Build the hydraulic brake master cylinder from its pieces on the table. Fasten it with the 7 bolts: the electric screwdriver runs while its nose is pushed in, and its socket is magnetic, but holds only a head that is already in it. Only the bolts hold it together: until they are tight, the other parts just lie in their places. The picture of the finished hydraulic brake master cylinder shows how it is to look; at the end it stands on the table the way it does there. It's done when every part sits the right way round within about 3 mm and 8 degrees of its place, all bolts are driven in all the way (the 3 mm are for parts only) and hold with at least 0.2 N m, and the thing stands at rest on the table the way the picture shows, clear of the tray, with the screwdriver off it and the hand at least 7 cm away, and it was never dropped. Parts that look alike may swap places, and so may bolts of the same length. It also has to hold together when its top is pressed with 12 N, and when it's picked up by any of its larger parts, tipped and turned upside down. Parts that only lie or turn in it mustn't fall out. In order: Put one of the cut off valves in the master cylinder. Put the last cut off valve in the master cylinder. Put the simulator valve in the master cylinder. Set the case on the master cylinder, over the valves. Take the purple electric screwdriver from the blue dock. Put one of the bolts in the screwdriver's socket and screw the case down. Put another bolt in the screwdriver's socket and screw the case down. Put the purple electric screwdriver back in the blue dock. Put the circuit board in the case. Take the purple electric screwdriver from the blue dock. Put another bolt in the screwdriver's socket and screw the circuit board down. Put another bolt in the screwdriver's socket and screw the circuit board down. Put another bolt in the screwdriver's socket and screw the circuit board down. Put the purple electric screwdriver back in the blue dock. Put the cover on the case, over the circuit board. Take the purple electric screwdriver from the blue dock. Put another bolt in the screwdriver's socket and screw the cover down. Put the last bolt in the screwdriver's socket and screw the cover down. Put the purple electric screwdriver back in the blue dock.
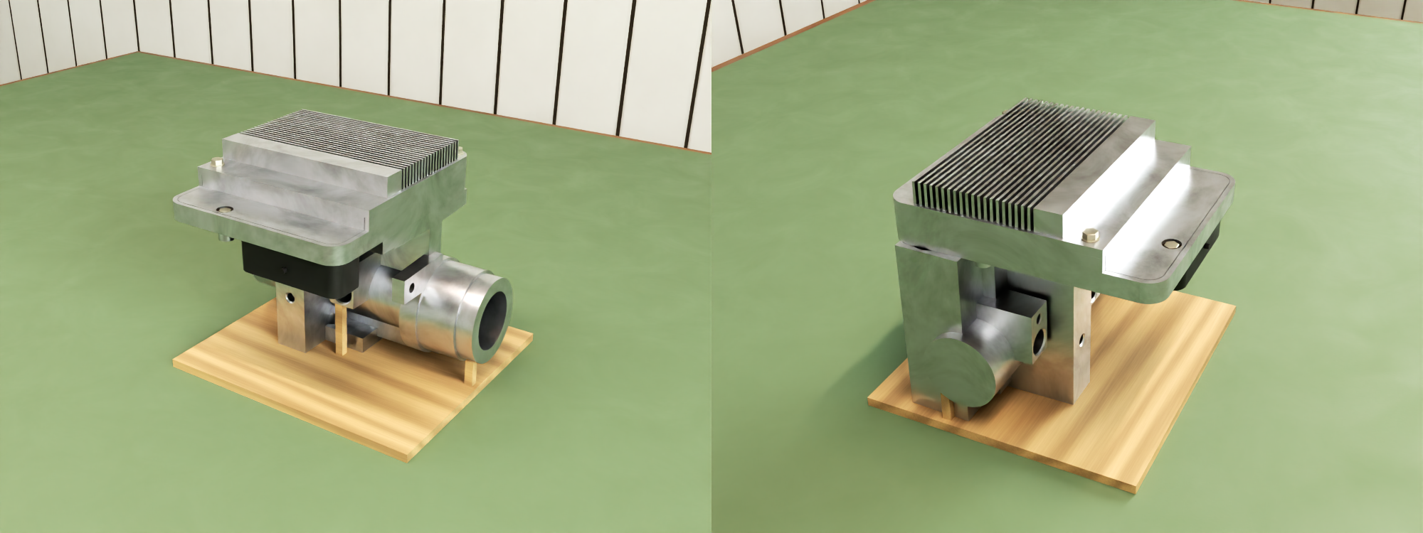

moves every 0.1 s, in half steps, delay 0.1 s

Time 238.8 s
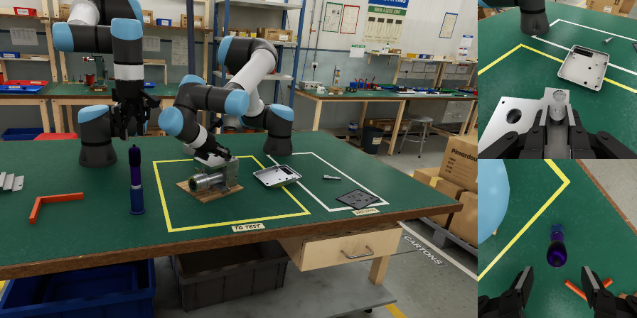C521 R426572473500600500455500411058 L493601521556557561575497434019

hold
L500502502
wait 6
L502502502
L506502502
L504500502
L502500502
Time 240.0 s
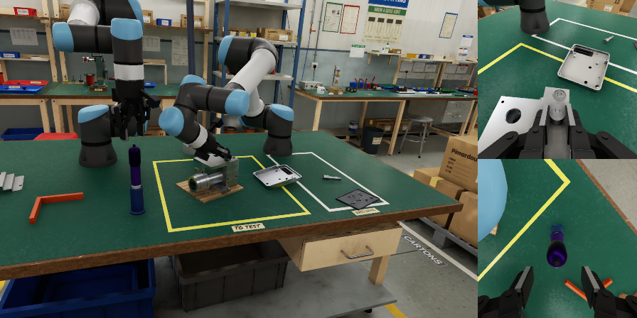C521 R426572473500600500455500411058 L493601521555557560575497434019

L498502502
L496502500
L498502498
L502502496
